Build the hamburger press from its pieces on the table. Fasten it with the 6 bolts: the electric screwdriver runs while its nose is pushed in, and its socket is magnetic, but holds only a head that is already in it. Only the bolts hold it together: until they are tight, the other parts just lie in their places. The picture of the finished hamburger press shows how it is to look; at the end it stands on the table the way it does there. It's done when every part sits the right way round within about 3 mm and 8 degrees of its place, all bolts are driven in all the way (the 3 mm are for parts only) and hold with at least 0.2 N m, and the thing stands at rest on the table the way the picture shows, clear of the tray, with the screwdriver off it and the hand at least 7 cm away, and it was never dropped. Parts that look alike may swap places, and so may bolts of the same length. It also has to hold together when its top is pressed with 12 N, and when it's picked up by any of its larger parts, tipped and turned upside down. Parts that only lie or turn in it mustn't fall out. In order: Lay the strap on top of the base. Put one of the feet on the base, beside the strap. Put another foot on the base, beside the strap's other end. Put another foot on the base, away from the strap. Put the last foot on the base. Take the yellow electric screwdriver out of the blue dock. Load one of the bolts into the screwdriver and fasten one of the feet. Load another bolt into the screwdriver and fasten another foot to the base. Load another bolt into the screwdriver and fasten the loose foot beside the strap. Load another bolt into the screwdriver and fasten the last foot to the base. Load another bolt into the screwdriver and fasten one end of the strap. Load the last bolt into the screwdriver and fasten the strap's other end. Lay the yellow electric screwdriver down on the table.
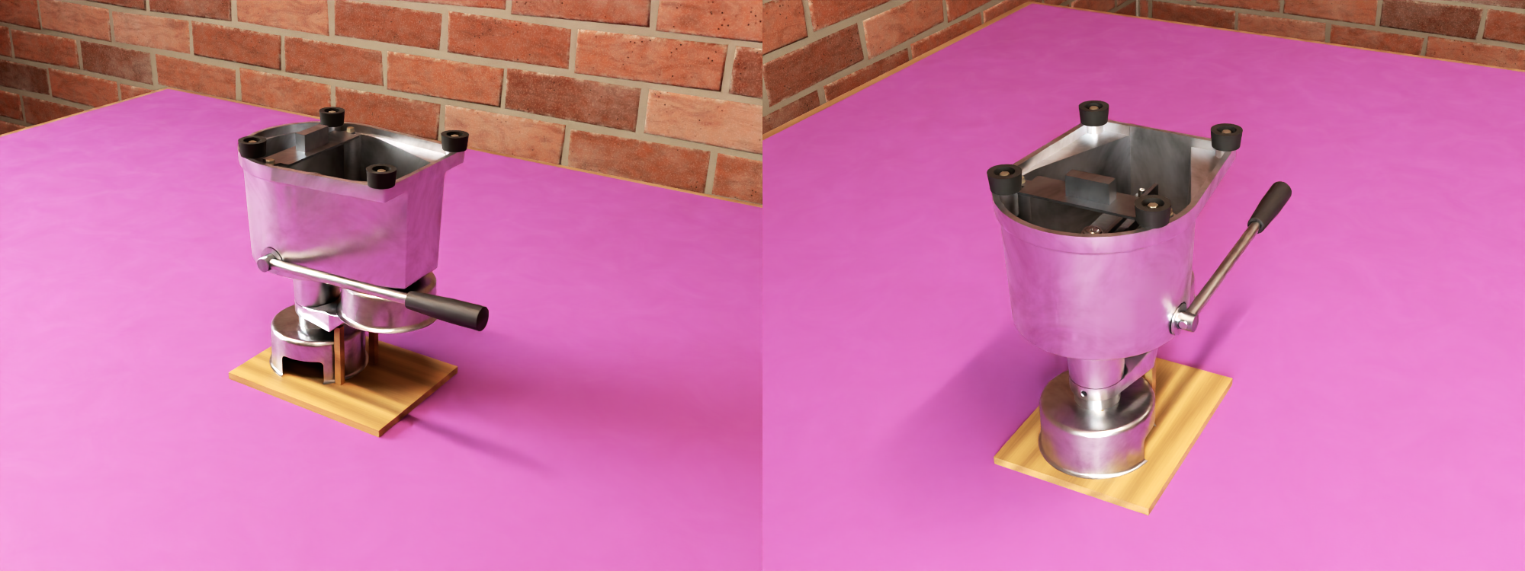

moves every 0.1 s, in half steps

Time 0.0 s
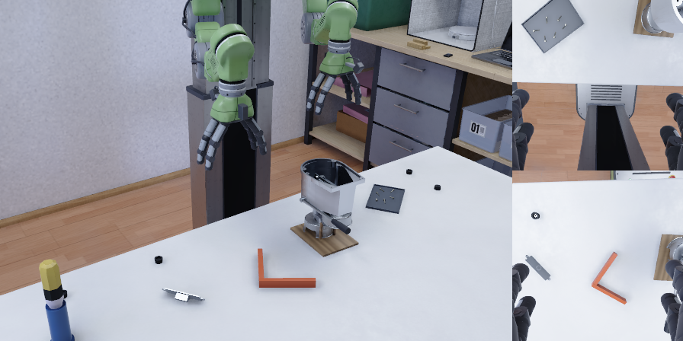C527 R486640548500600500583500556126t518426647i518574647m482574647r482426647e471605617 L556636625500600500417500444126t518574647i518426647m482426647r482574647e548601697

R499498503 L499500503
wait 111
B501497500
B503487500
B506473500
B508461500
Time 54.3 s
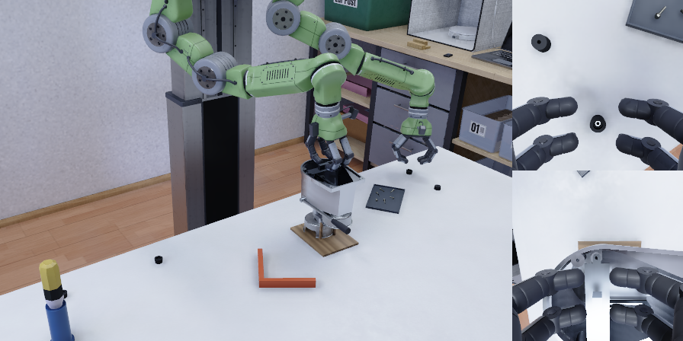C527 R548660575511599508552501414020t518482631i518518631m482518630r482482630e473610607 L627698656497598478400499510034t518525631i518475630m482475630r482525630e559605673

hold
R497502499
hold
R496500502
Rt500505500i500496500m500496500r500504500
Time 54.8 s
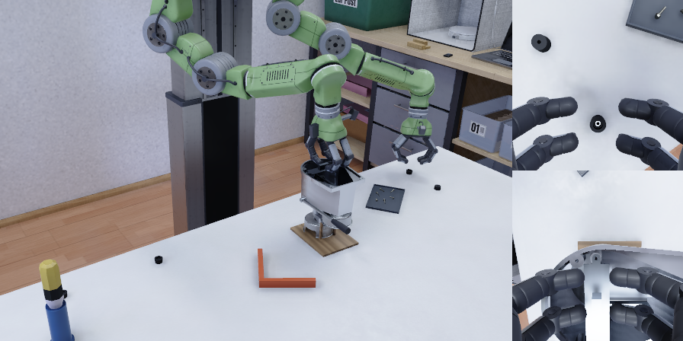C527 R548661575511599508552501414020t518482631i518518631m482518630r482482630e473610607 L627698656497598478400499510034t518525631i518475630m482475630r482525630e559605673

R496500502t500506500i500495500m500495500r500505500
R498502501i500495500
Rt500503500i500495500m500495500r500505500
Rt500503500i500495500m500495500r500505500
Ri500495500m500495500r500505500
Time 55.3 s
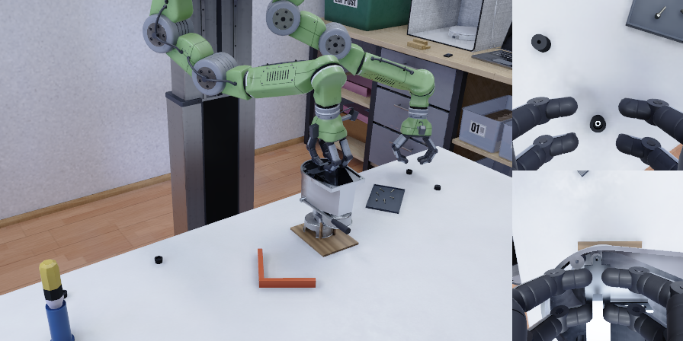C527 R548661575511599508552501414006t518489631i518511631m482511631r482488631e473611607 L627698656497598478400499510034t518525631i518475630m482475630r482525630e559605673

Rt500503500i500495500m500495500r500505500
Rt500504500i500495500m500501500r500499500
Rt500504500i500495500
Rt500504500m500501499r500499499
Rt500500499i500498499m500497499r500503499
Rt500501497i500496496m500494497r500507497
Rt500503496i500492494m500491495r500509495
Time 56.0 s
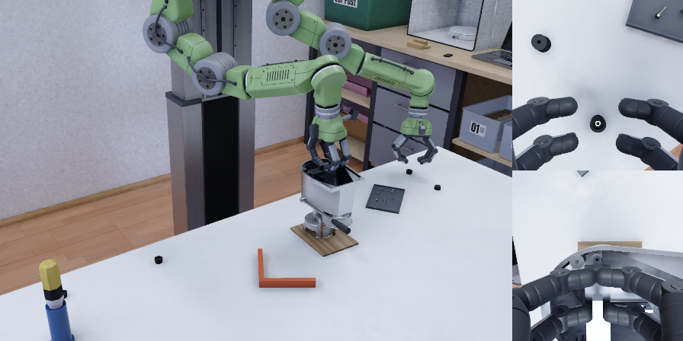C527 R548661575511599508552501414000t518492630i518505630m482511630r482489631e473611607 L627698656497598478400499510034t518525631i518475630m482475630r482525630e559605673

Rt500505497m500491495r500509495
Rt500504498
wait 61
R496498502500502500500
R495498503500504500500
hold
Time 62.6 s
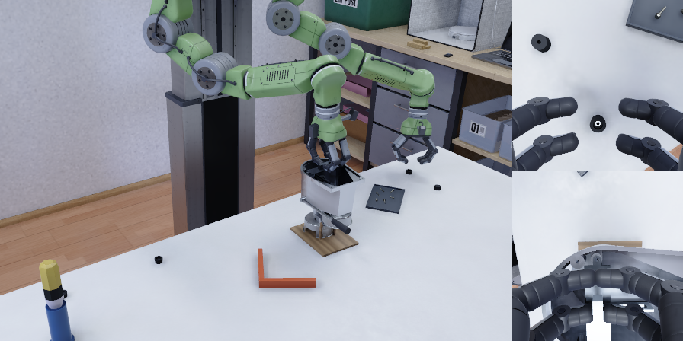C527 R548661575511599508550501414000t518493629i518504629m482510630r482490630e473611607 L627698656497598478400499510034t518525631i518475630m482475630r482525630e559605673

hold
hold
hold
hold
R498498501
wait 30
Rm500492496r500508496
Rt500500499i500498498m500496497r500504497
Rt500494500i500507500m500503499r500497499
Rt500490502i500513501m500507500r500493500
Rt500490502m500508501r500492501
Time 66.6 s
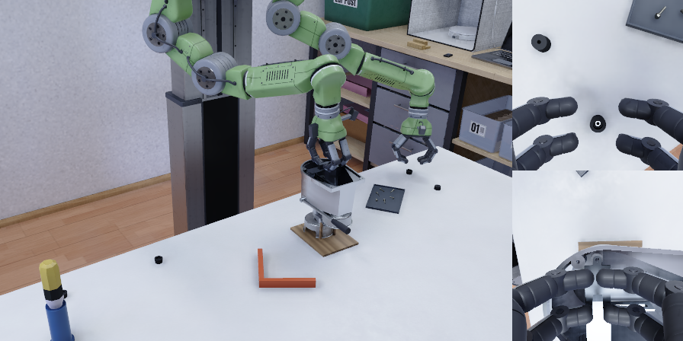C527 R548661576511599508550501413005t518488630i518509629m482512629r482487629e473610607 L627698656497598478400499510034t518525631i518475630m482475630r482525630e559605673

Rt500494501i500509501
Rm500503501r500497501
hold
hold
R498496501
R498492501
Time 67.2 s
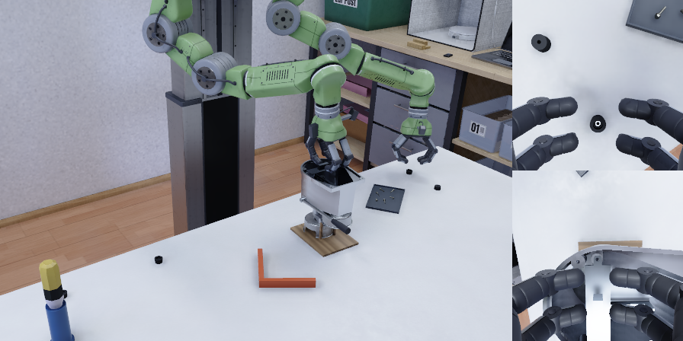C527 R548661576511599508550501413020t518482631i518518630m482518631r482482631e473610607 L627698656497598478400499510034t518525631i518475630m482475630r482525630e559605673

hold
R496496500
hold
hold
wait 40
L496504502t500499500i500501500m500501500r500499500
